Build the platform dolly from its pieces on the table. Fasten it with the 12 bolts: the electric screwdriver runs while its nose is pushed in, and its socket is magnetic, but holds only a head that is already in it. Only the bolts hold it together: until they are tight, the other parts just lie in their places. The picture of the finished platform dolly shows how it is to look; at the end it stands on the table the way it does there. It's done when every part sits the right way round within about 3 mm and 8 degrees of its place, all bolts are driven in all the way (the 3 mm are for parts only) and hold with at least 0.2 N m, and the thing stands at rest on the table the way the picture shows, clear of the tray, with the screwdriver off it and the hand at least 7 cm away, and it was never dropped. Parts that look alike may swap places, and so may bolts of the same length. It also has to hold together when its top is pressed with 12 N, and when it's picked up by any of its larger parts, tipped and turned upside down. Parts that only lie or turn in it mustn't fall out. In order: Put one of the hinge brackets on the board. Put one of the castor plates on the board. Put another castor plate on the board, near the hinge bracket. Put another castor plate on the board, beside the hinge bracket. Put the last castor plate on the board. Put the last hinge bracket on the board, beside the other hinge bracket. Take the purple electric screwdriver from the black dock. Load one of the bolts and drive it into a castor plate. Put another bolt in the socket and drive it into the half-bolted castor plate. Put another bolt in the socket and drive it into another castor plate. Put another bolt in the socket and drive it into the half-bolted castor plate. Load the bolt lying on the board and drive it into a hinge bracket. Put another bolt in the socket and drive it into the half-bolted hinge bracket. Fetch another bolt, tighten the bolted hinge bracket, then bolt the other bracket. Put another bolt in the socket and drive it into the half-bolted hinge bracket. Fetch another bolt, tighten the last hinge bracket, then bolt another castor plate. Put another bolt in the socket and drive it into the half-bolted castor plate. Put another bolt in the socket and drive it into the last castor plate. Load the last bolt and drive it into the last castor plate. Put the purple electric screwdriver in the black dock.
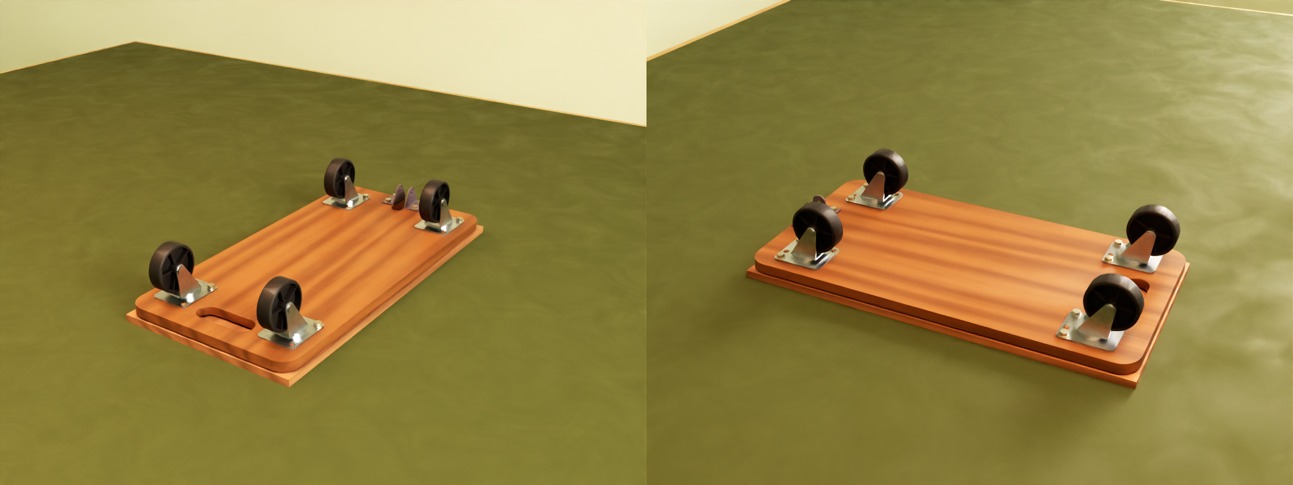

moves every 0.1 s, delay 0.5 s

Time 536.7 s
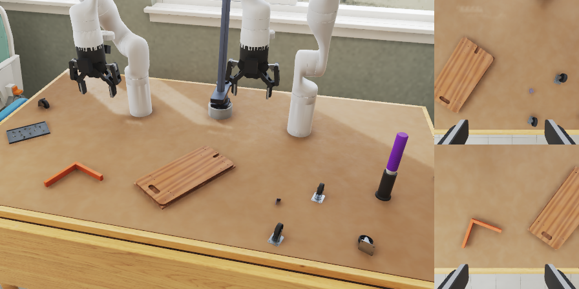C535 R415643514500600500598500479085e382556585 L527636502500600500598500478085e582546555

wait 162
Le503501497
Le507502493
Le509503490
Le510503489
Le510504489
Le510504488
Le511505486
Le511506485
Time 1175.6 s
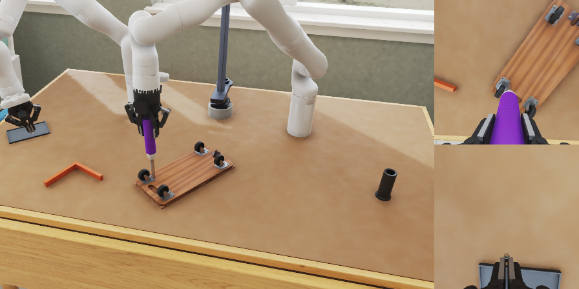C535 R334702556510599512417515447002e350573604 L451669503495600498598504479035e528575529

R538498465502479489500e498526462
R538499466502480489500 L500506499
R539499467502480488500
R540499468501480487500
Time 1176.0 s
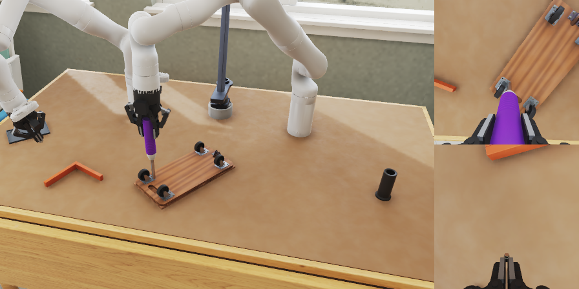C535 R348701539517596521439528425002e347580589 L451669503495600498598504479035e528576529

R541498470500480487500 L500506500
R542498472500480487500
R544498473500481487500
R544498474500482486500
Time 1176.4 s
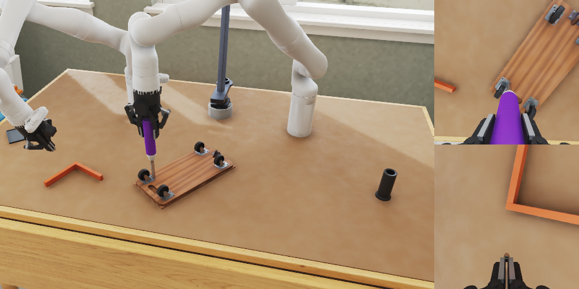C535 R364700525524592531470537412002e347590573 L451669503495600499598504479035e528576528

R545497474499482485500e519531464
R545498476499482485500
R546498477498483485500 L500506500
R547498479498483485500
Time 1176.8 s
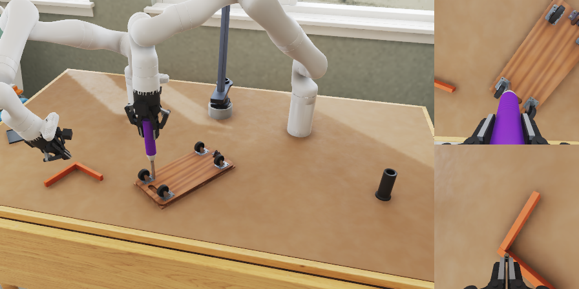C535 R381699512531586539505540408002e351601556 L451670503495600498598504479035e528576528

R547498480498484485500
R548498482498484484500 L500506500
R549498484497485484500
R549499487497486485500
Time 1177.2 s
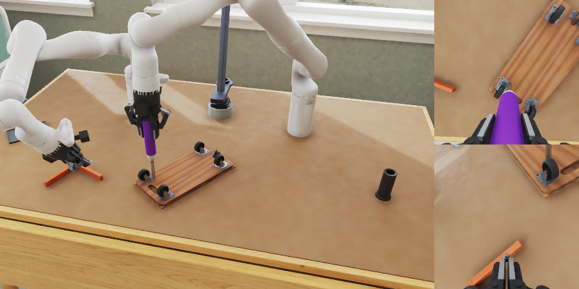C535 R403697500538579548540533415002e362616537 L451670503495600498598504479035e528576528

R548501489497487485500
R542505491498490487500 L500506499
R535509493498493490500
R527515495499495494500
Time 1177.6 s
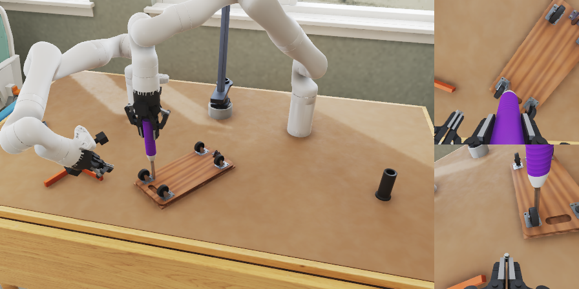C535 R421696493543572555563520425002e373625528 L451670503496600498598504479035e527576528

R519521496499498497500 L501506500
R513523498
R508520497 L500506500
R506517497
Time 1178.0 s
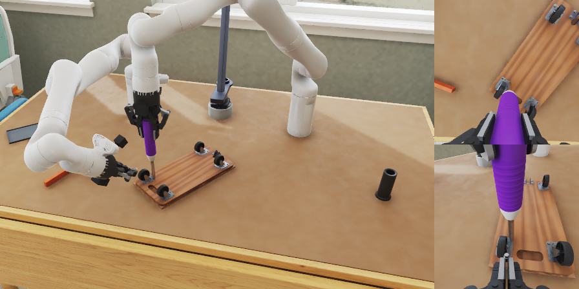C535 R440697489546565560577503437002e390635519 L451670503496600499598504479035e527576528

R503513499500500500500
R501510500 L500506500
R500507499
R500505499
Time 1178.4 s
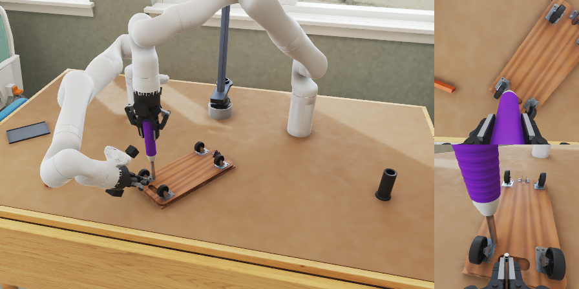C535 R447706487547564561579499439002e397642516 L451670503495600498598504479035e528576528

R500505500
hold
hold
hold
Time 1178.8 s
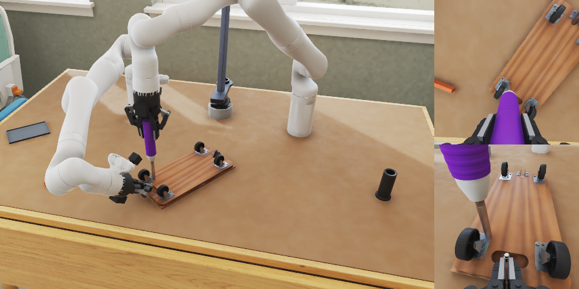C535 R449711487547564561579499439002e400646515 L451670503496600498598504479035e527576528

hold
hold
hold
hold
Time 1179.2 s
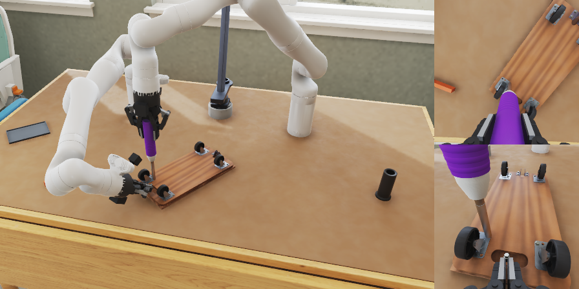C535 R449711487547564561579499439002e400647515 L451670503495600499598504479035e527576528

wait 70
L500504499
L500502499
L500500500
L501497500
L500492500
L500484499
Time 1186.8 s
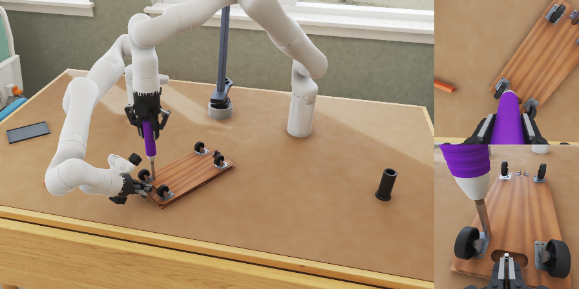C535 R449711487547564561579499439002e401647515 L451670503495600499598504479035e527576528

R500502500 L500473500
R500498501 L502471501
R501490502499502501500e484489504 L509474503500500502500
R503482504499504501500 L518477504499500505500
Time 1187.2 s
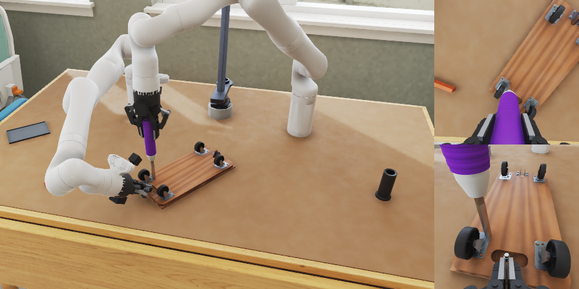C535 R449711487547564561579499439002e401647515 L451670503495600498598504478035e528576528

R505477505498507501500 L526484505499500508500
R508479509498509501500 L530492507500500508500
R509480511498511502500 L534497508500500508500
R510481513498513502500 L536498508499500509500
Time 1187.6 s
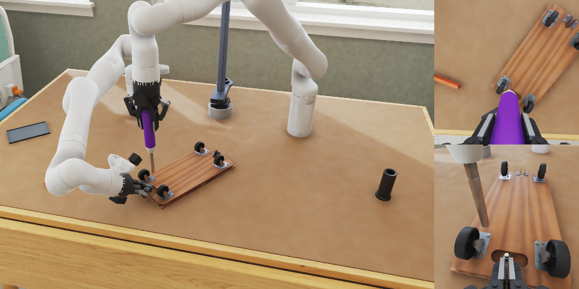C535 R449711487547564561579499439002e400647515 L452661503495600498598505478035e529574530

R511484514498514501500 L538499509499500510500
R512487517499516500500e458479526 L543500510499500511500
R514489518499518500500e457487528 L545500510499500512500
R513493517499517499500e461493526 L541500509499500511500
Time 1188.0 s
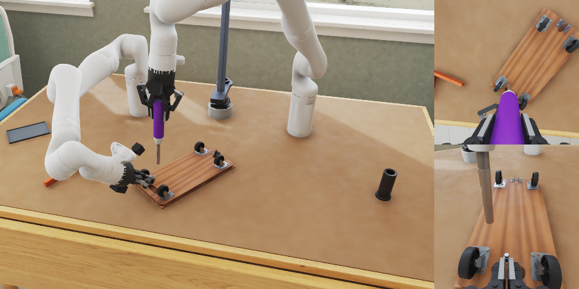C535 R451703490550566555574500433002e387636519 L461655505485599497597514478035e545562533

R512497514499514499500e469498522 L535501508500500509500
R511500514500514498500e472503520 L530502507500500508500
R512504516500516498500e470507522 L525505506500500507500
R513509518500517497500e470510523 L519506505500500506500
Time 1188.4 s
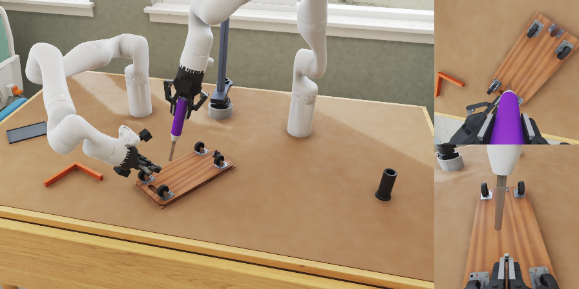C535 R456697496558569543559500420002e372625528 L478655509471595495594528478035e567551543

R515513518501516496500 L511506503
R515515516501514496500 L504504501500500501500
R514516512500510497500e492502507 L500502500
R513514508500507497500
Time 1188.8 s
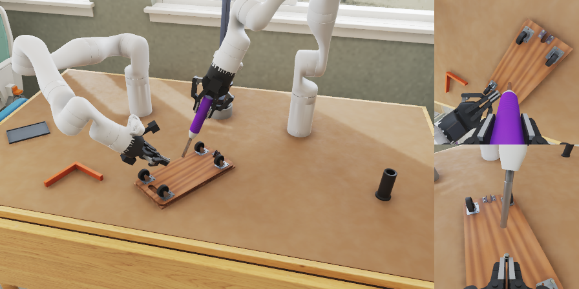C535 R462695502567569529540499409002e359623538 L493656512457590494588541477035e583546556

R510510504
R506506501
R503503500
hold
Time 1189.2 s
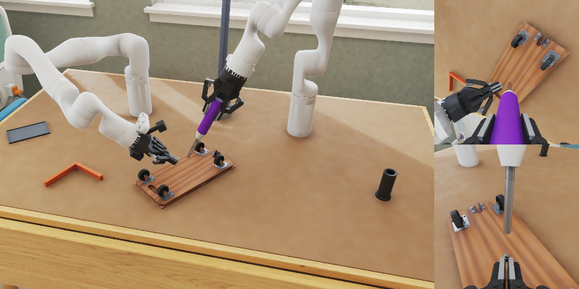C535 R468701509574566514519499402002e350626545 L499658514452587493586545477035e588545558

R500500500
hold
hold
hold
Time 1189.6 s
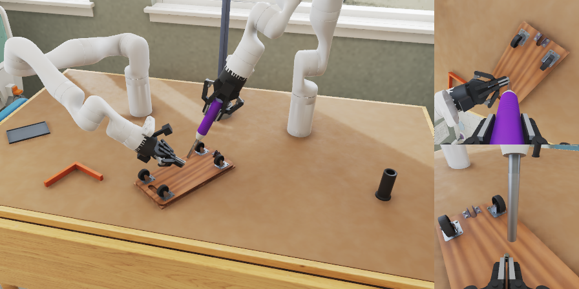C535 R472705511577564509513499401002e350628545 L498659514452588493586545477035e588545558

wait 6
L499501501
L497504502
L496507504
L495508504
L496508503
R500499500 L498506501
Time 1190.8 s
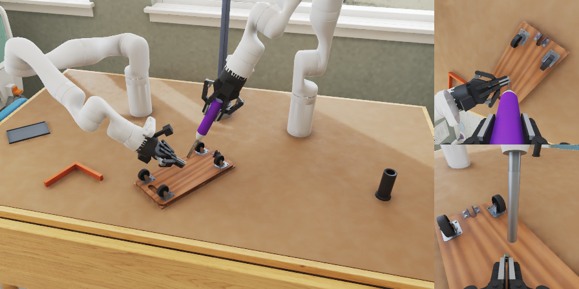C535 R472705511577564509513499401002e350628545 L498659513452588493586545477035e588545558

L499503500
L498501500
L498502500
L498504500
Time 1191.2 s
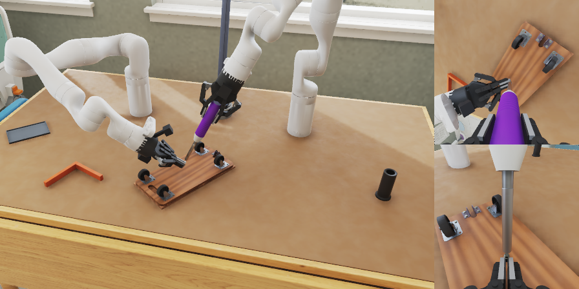C535 R472705511577564509513499401002e350628545 L496662515452588493586545477035e587546556

L497506500
L496506500
L496504499
L498502499
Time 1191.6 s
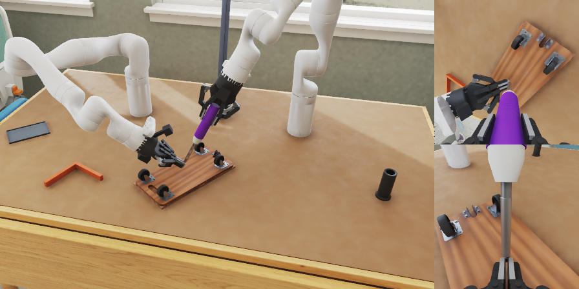C535 R472705511576564510513499401002e350628545 L496664515452588493586545477035e586546554

L500498500
L501496501
hold
L500499500
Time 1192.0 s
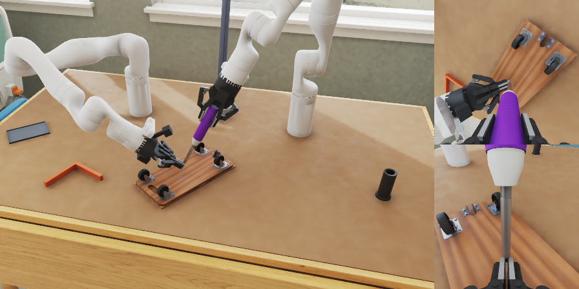C535 R472706511576564510513499401002e350627545 L495665515452588493586545478035e585546552

hold
hold
hold
hold
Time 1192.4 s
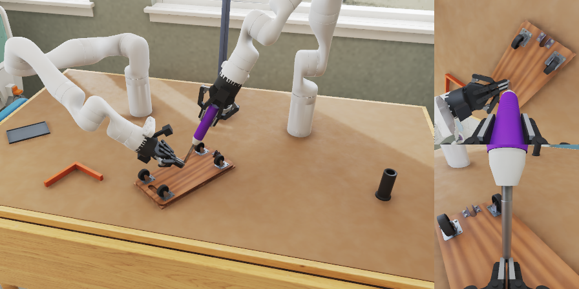C535 R472705511576564509513499401002e349627545 L495664515453588493587545478035e585546553

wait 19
R501500500500500500514
R501500500500500500506
hold
R499501500 L501499500
hold
hold
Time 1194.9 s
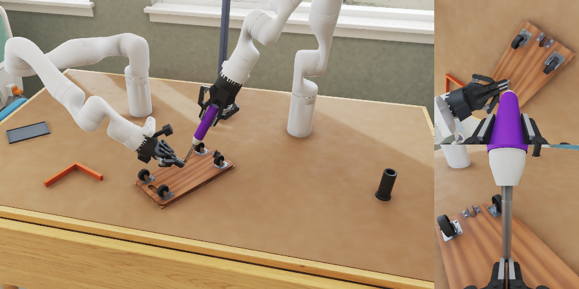C535 R472705511576564509513499401002e350628545 L496664515453588493586545477035e585546553

L500498500
R498498500 L501497500
R495496500 L501496500
R488492498 L499494499500500500500
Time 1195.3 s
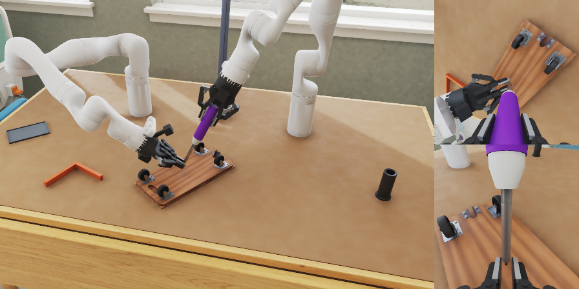C535 R473705511576564510513499401012e350627545 L495664515452588493586545477035e585546553

R482489498 L496491499500500498500
R474488497 L487490498501500496500
R468489496 L478491496501500494500
R464490495 L471493495501500492500
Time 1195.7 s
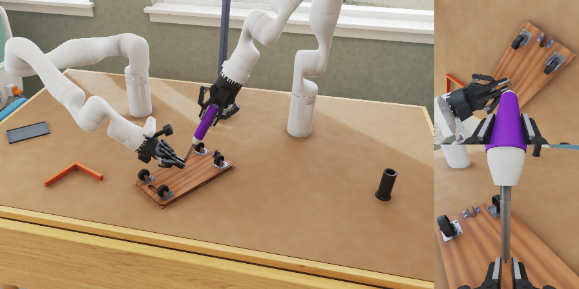C535 R472705511576564510513499401012e350628545 L496664515452588493586545477035e586546553

R463492497 L466493495500500491500
R462492497 L463493495500500491500e460510482
R460492496 L460493494501500491500
R458492495 L457493494501500490500
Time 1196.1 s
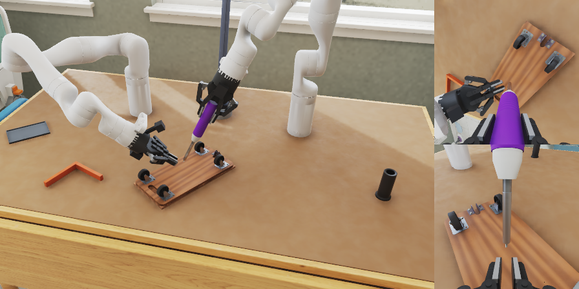C535 R465701511576564509513499401012e345626550 L493661514455589494587543478035e584546554

R461493496 L458493494501500490500
R467494496 L461493495500500491500e450523487
R473495497 L464494494500500492500e449523494
R478497497 L465496495501501492500
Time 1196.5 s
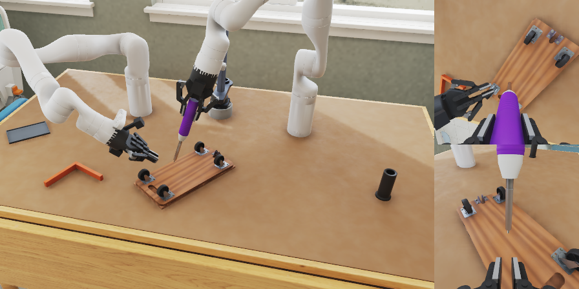C535 R449697509576564509513499401012e338626559 L480658512467594495592531478035e570549546

R484498498 L467499495501501492500
R491499499 L474507495500500494500
L482515497500500497500
R499500500 L490520498500500499500
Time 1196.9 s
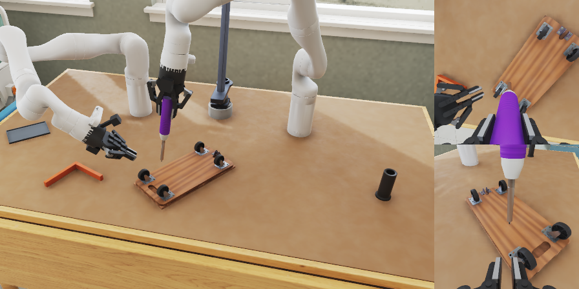C535 R433694507577564509513499401012e333626567 L463655510482598497596517479035e549558538

L496522499
L499518500
L500512499
L500505499
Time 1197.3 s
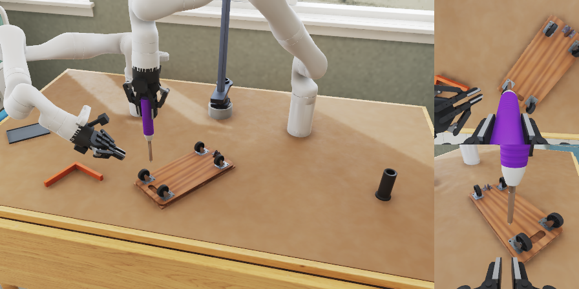C535 R425693507577564509513499401012e332626569 L449655508494600499597506478035e528571535

hold
hold
hold
hold
